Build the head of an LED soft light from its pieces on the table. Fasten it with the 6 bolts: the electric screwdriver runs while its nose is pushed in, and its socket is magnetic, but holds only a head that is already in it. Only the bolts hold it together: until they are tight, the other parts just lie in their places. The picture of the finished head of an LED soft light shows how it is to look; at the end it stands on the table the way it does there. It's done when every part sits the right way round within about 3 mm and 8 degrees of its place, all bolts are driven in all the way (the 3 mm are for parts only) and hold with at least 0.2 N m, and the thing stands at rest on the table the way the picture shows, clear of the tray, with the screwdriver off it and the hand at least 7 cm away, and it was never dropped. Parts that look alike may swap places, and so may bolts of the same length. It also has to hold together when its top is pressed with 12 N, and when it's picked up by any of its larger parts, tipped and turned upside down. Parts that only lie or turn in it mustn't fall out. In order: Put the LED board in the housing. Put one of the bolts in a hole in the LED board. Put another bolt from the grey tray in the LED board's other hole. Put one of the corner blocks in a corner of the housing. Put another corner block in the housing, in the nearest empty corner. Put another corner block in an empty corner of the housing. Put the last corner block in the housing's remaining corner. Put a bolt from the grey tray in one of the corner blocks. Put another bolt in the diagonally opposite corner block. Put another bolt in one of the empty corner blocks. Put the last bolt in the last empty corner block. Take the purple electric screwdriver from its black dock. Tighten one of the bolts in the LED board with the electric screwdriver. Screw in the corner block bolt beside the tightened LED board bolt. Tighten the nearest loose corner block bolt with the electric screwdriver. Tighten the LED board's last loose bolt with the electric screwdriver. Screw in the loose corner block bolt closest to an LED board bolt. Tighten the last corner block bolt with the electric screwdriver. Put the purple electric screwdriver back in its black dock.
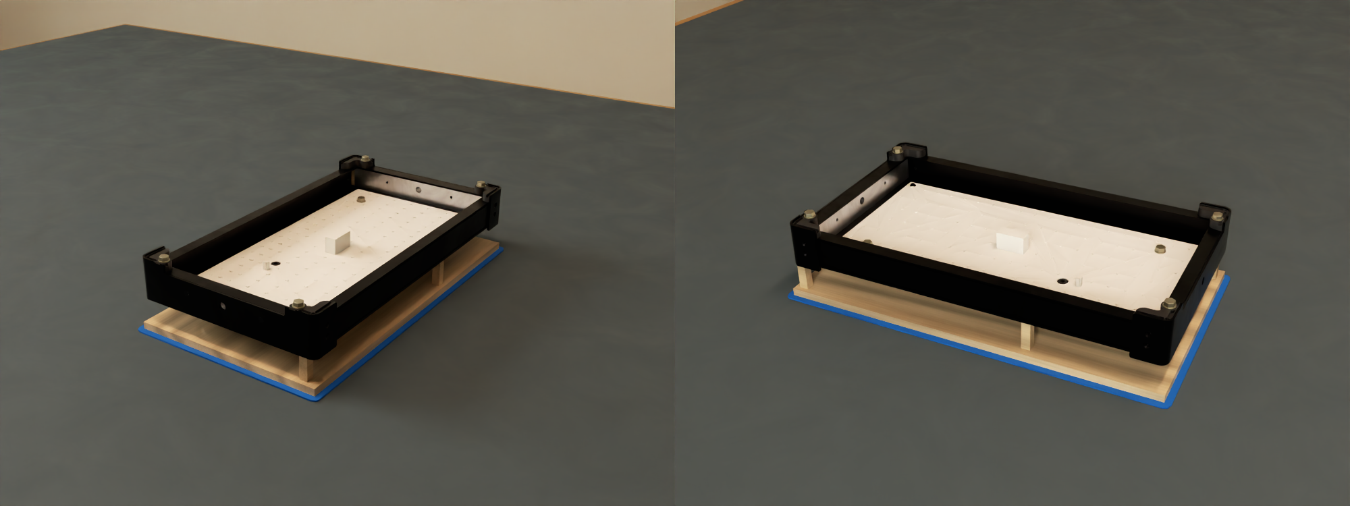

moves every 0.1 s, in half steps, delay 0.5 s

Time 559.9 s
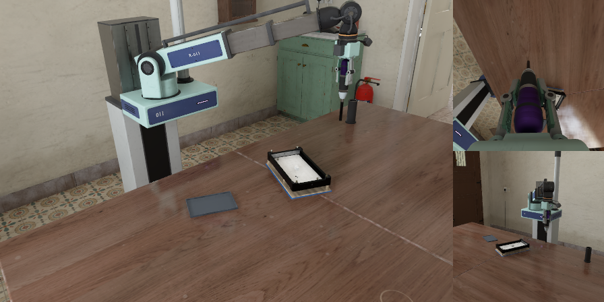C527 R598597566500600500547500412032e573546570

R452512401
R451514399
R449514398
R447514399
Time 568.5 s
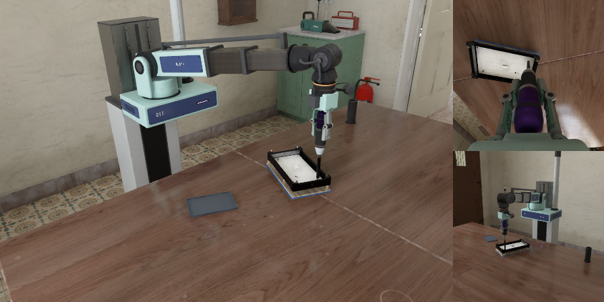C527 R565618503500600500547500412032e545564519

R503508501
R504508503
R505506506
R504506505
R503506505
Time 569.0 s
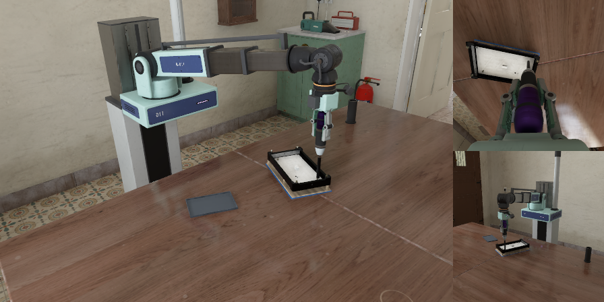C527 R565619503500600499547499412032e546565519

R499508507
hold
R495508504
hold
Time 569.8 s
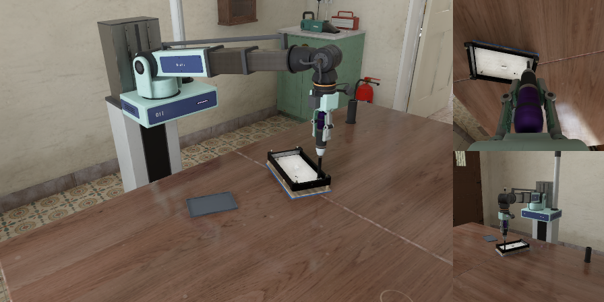C527 R565619503501600498547498412032e546565520

R504506500
hold
R503508501
R503508501
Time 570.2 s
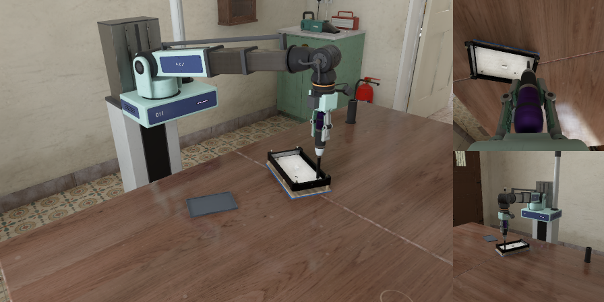C527 R565619503500600499547499412032e545565519

hold
hold
R503508501
hold
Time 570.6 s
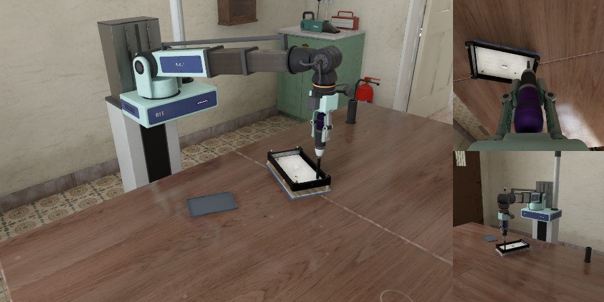C527 R565619503499600500547500412032e546565519

hold
R503508501
hold
hold
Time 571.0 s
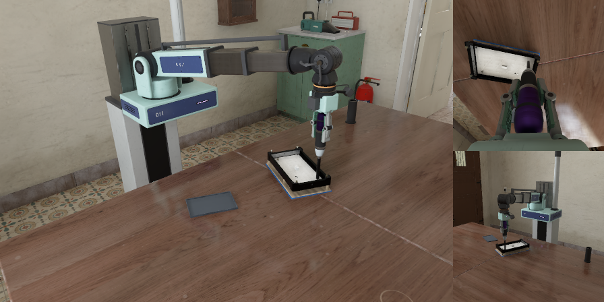C527 R565620503499600499547500412032e546566519

R503508501
hold
hold
R502508499
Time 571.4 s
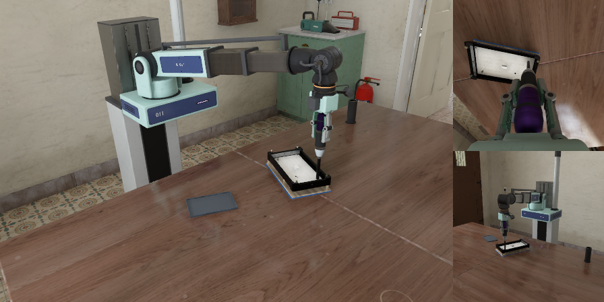C527 R565620503499600499547500412032e546566519

hold
hold
R503508501
hold
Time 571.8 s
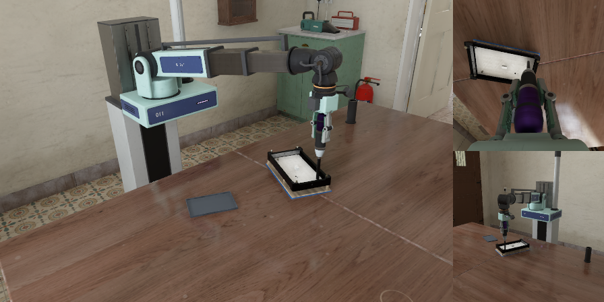C527 R565620503499600499547500412032e546566519

R503508501
hold
hold
hold
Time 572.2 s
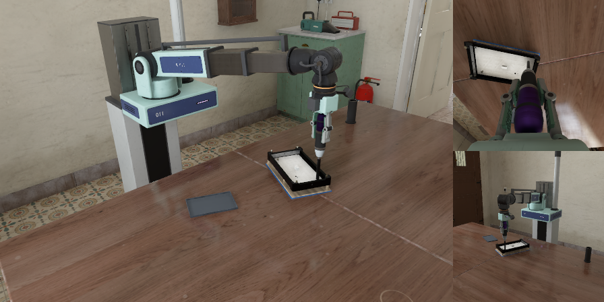C527 R565620503499600500547500412032e546566519

hold
hold
hold
hold
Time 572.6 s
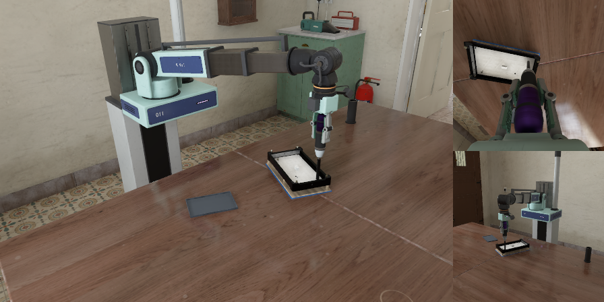C527 R565621503499600499547500412032e546566519

hold
hold
R504508498
hold
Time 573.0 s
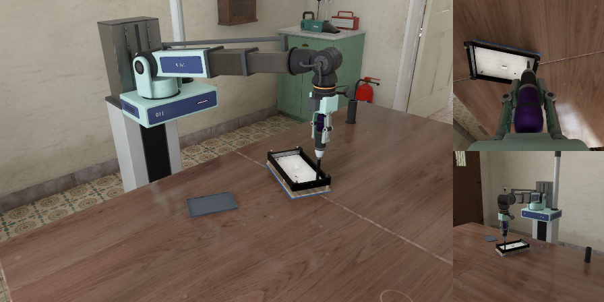C527 R565621503499600499547500412032e546566519

R506506499
hold
R505508502
R504508505
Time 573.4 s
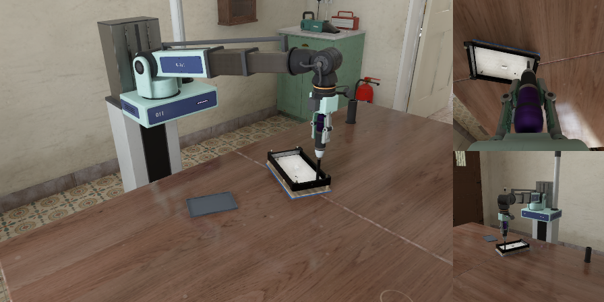C527 R565621503499600499547500412032e546566519

R503508505
R500506504
R499508503
hold
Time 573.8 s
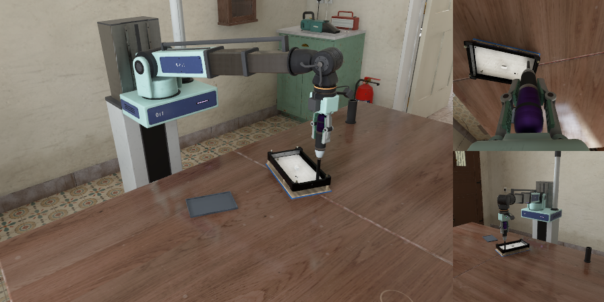C527 R565621503499600500547500412032e547566519

R498508501
R499508498
hold
R501508497
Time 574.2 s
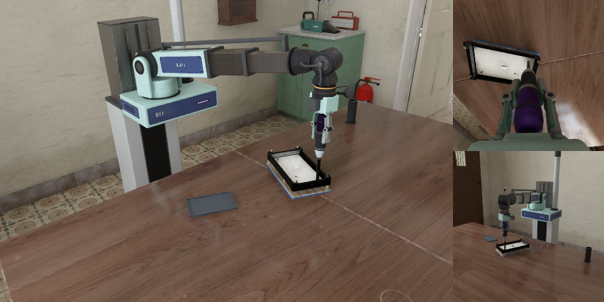C527 R565621503499600499547499412032e546566520

R503508496
R505508496
R505508497
R506508499
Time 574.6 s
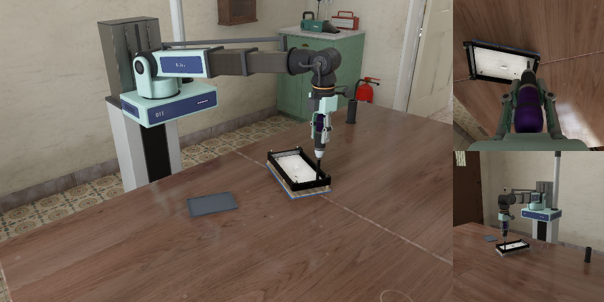C527 R565621503500600499547499412032e545567519

hold
R504508503
hold
R501508502
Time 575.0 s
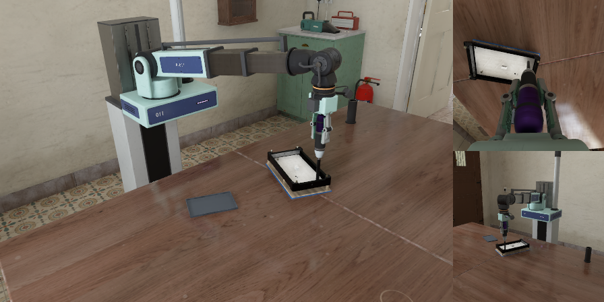C527 R565621503500600500547500412032e546567518

hold
hold
hold
R503510501
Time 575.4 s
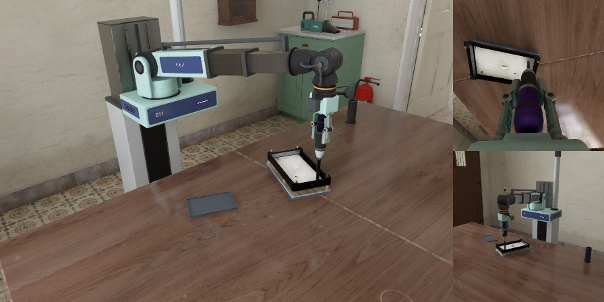C527 R565621503499600500547500412032e546567519

hold
R503508501
hold
hold
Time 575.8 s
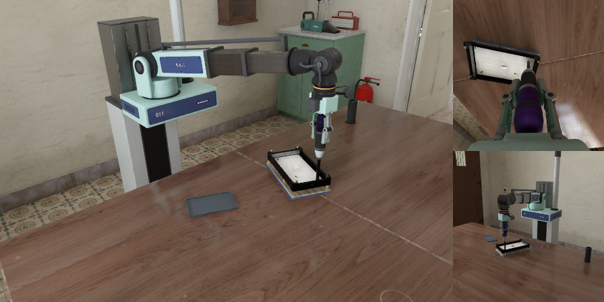C527 R565621503500600500547500412032e546567519

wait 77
R503506501
R503496501
R504484498
R512468492
R520456486
R530444479
R532448478
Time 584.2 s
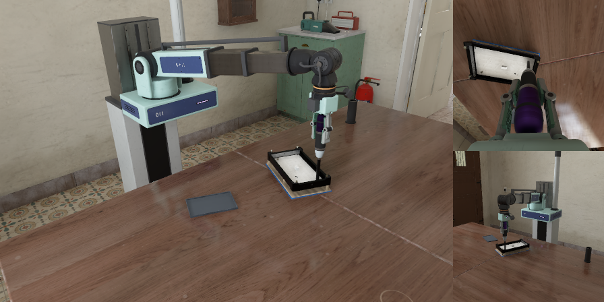C527 R565621503500600499547500412032e546566519

R532458478
R523470484
hold
R505492497
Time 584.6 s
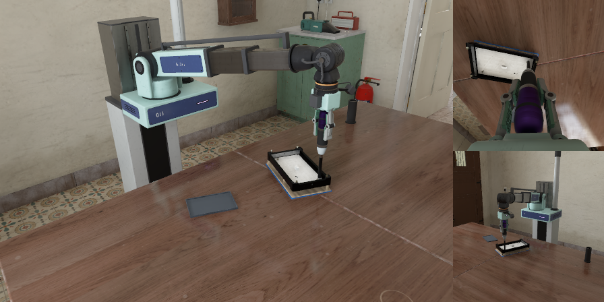C527 R567615502500600500547500412032e548561517

R500496500
hold
hold
hold
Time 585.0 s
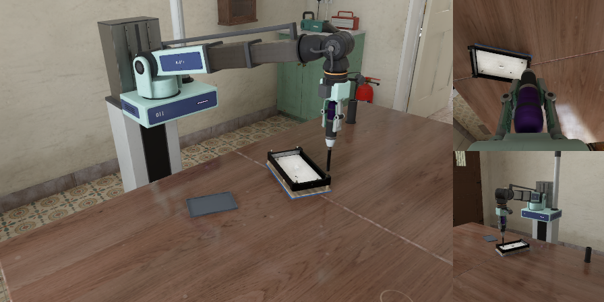C527 R572609498500600500547500412032e553556514

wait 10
R500500500
R495504498
R489512496
R486516494
R487516495
R491512495
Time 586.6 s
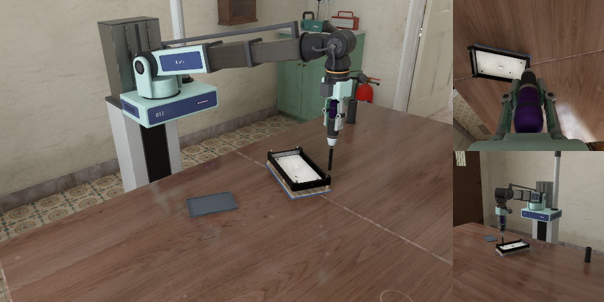C527 R572608498500600500547500412032e553555514

R495510498
R497504499
R500498500
R500496500
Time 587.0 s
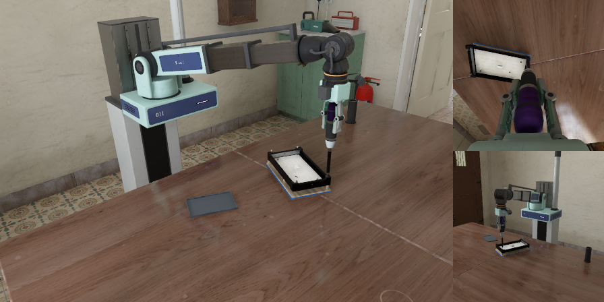C527 R570611497500600500547500412032e551558513

hold
R500500500
hold
R500500500
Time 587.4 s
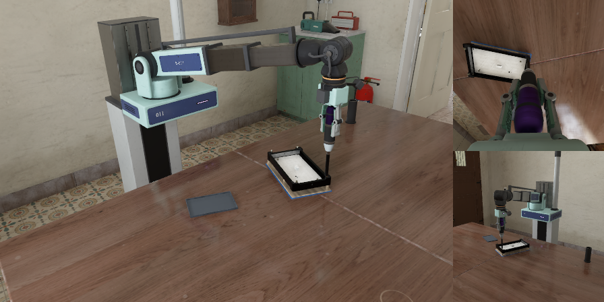C527 R570612497500600500547500412032e550559513

hold
hold
hold
hold
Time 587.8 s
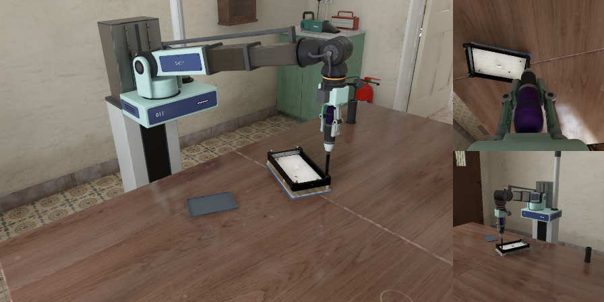C527 R570612497500600500547500412032e550559513

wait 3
R498500501
hold
hold
R500502500
hold
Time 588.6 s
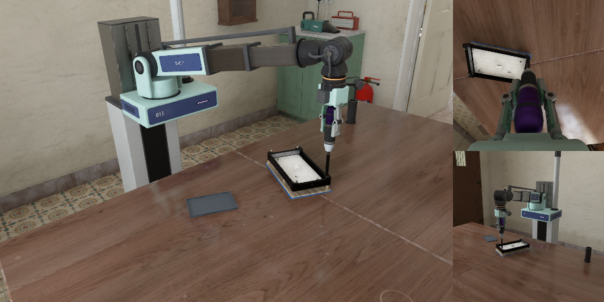C527 R570613497500600500547500412032e550559513

hold
hold
hold
hold
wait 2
